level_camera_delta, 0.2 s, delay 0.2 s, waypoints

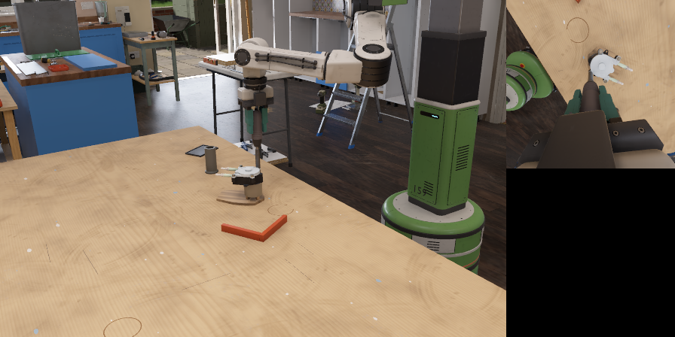R -6 428 1452, 0 100 -1, -94 0 -34, 32. Base. Camera 645, -1 36 93, 100 4 0

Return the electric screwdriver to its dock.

R500500500501500500468 B500500500
